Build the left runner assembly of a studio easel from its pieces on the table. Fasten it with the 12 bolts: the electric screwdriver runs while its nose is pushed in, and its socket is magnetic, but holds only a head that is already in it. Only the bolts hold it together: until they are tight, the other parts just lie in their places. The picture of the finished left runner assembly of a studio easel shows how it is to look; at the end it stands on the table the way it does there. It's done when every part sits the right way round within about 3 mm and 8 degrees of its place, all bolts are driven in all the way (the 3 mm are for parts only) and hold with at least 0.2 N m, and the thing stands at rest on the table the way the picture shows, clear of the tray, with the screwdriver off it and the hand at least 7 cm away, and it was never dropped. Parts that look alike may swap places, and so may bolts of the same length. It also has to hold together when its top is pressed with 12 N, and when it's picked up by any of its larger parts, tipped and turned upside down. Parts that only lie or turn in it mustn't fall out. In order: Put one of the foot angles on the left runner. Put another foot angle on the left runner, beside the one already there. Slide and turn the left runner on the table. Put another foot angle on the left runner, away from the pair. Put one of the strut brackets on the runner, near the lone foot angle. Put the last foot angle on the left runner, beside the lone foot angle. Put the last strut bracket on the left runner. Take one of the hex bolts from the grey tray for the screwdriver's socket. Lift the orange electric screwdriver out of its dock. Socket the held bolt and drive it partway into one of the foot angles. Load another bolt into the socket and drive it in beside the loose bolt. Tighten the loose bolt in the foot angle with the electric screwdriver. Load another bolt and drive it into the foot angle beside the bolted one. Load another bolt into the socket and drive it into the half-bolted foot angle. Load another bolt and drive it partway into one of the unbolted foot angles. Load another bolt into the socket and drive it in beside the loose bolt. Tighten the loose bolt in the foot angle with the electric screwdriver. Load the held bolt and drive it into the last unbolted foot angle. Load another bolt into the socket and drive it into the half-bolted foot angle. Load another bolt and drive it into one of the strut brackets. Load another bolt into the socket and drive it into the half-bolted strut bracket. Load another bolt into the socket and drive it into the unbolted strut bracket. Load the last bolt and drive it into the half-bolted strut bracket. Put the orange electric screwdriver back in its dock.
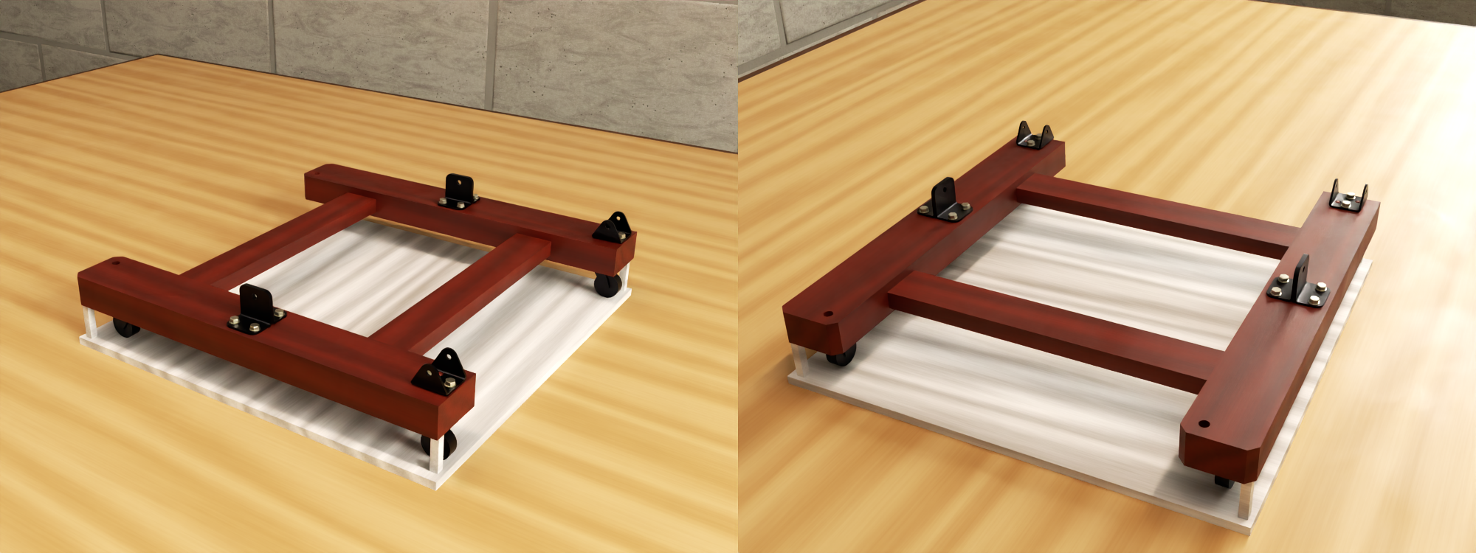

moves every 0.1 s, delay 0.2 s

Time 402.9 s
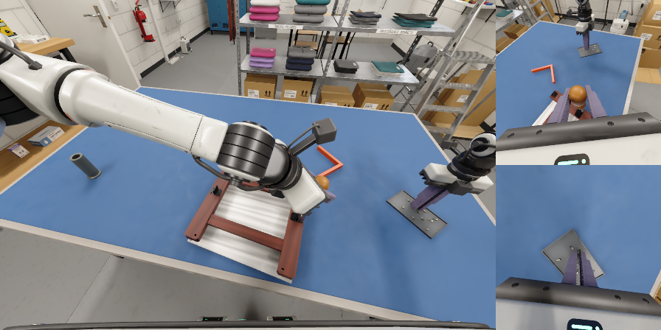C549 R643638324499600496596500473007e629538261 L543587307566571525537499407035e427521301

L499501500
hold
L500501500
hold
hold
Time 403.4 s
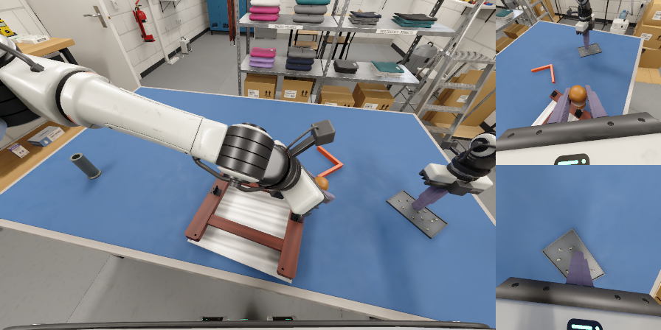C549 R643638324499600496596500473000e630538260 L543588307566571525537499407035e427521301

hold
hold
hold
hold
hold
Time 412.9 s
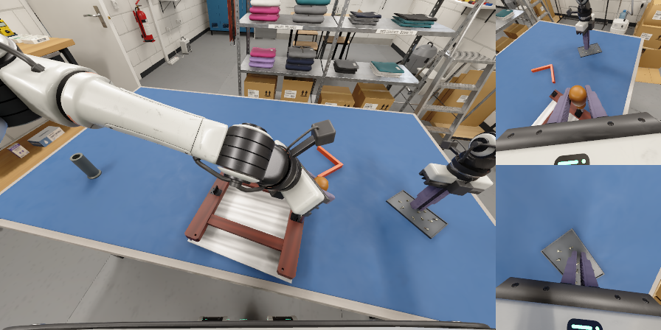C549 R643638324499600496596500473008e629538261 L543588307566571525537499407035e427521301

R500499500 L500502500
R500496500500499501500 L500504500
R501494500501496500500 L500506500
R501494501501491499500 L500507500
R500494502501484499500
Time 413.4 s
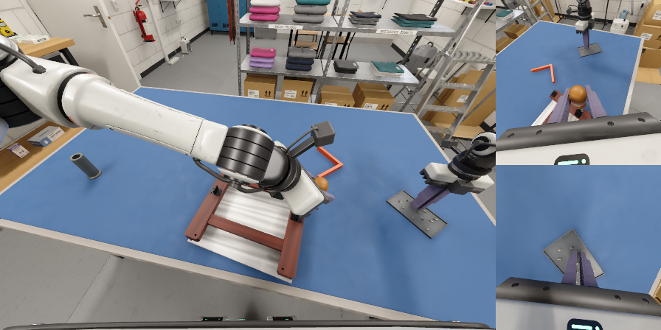C549 R643637324498600496597501475008e630538261 L543588307566571525537499407035e427522301

R499494503501478499500 L500506501
R500495503501474498500
R500497504500471498500
R500497504500470498500
R500497503500469497500
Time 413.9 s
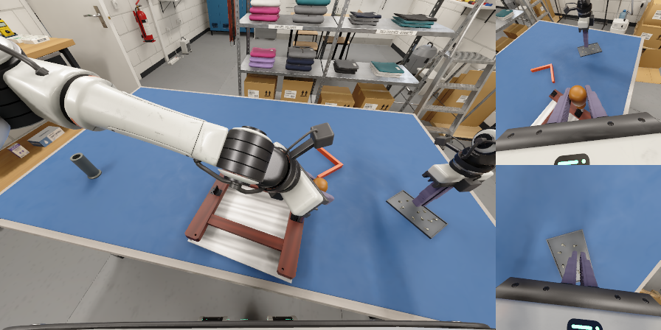C549 R643634325502600498599498513008e631537258 L543589307566571525536499407035e427522301

R501497503500469497500
R500497504499470497500
R499497504499470497500e500496500
R499497504499470497500 L500506500
R501498503498470497500
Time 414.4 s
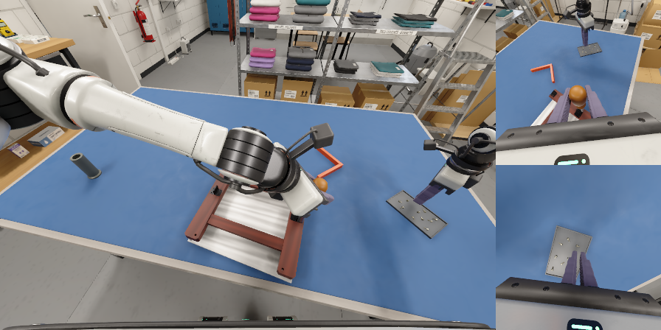C549 R643632327509600501575493565008e631537257 L543589307566571525536499407035e427523301

R501498503497470496500
R500497504497470496500
R500497504497470496500
R500497503497470496500
R501497503497471495500
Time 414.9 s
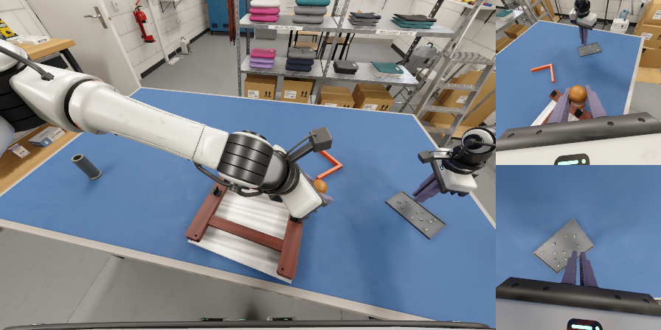C549 R643631328514599503527493596008e632537257 L543590307566571526536500407035e427524301

R500498503497473495500
R500502503497477496500
R500506503497482497500 L500506501
R499510502498488498500e498499505
R500512501499494499500
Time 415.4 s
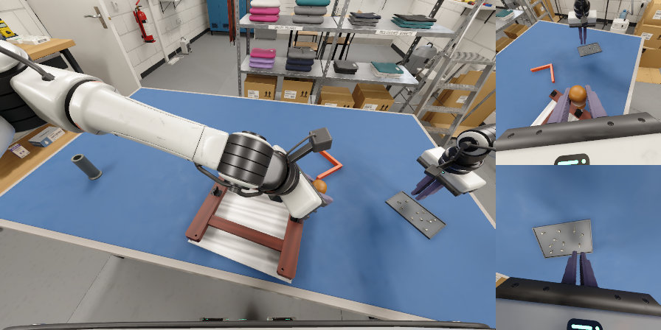C549 R643631330520598507477498597008e632537256 L543590307566571526536500407035e427524301

R500512500
R500509500 L500506500
R500505500
hold
hold
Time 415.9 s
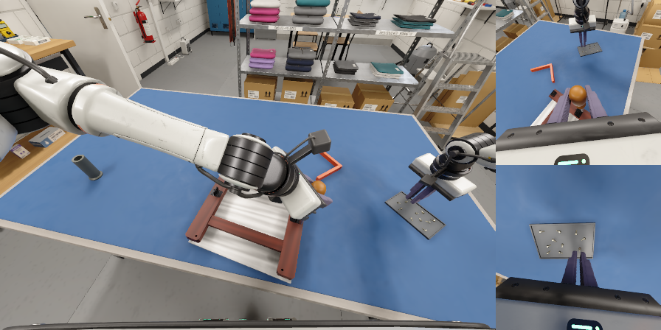C549 R643637330521597507469500595008e631538258 L543591307566571526536500407035e427524302

hold
R501500501
hold
hold
hold
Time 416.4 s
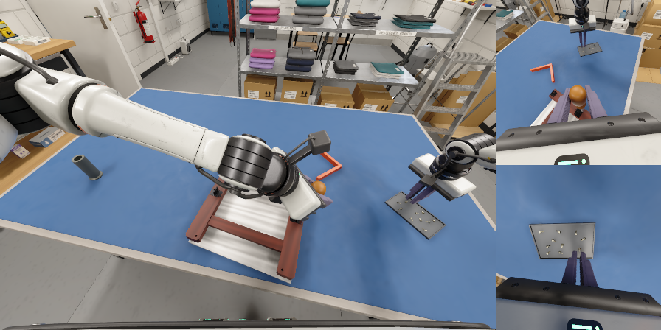C549 R643637330521597507469500595008e631538258 L543591307566571526536500407035e427525302

L501506500
hold
R500501500 L500504501
L500499501500498500500
L500495501500497500500
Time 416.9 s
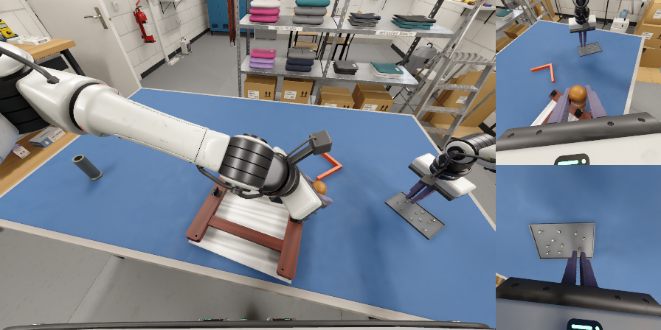C549 R643637330521597507469500595008e631538258 L543591307566571526536500407035e428524302

L500494501
L500490501
L500483501
L500483500
L500487500
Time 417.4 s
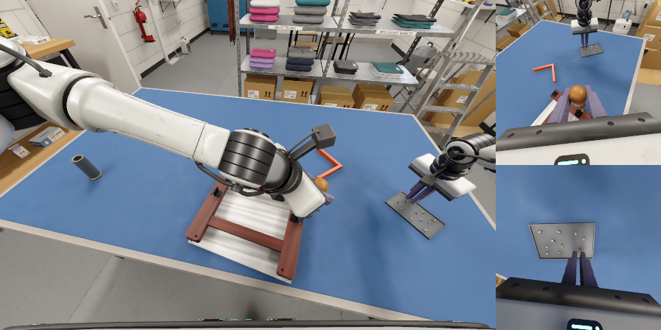C549 R643637330521598507469500595008e631538258 L543588307565571527539499408035e428523301

L500491500
hold
hold
hold
hold
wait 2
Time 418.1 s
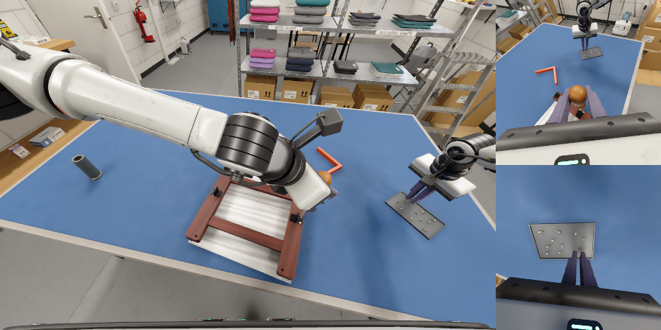C549 R643637330521598507469500595008e631538258 L543583307565571527539500408035e427519300

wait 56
R500501500 L501500501
R501504500 L502502505
R501506501 L502505508
R500506501 L503508509
R500505500500500500492 L502509507
L501507503
